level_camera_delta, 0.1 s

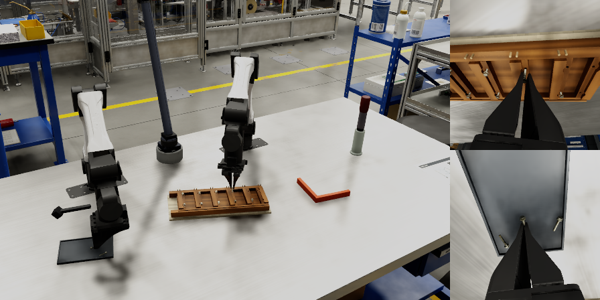R -339 858 1013, 0 100 0, -28 0 96, 2. L 46 821 1279, -4 96 -27, 99 0 -13, 6. Camera 873, 1 48 88, 100 -2 0

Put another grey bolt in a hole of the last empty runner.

R500500500500500500498 L499500502500500500497
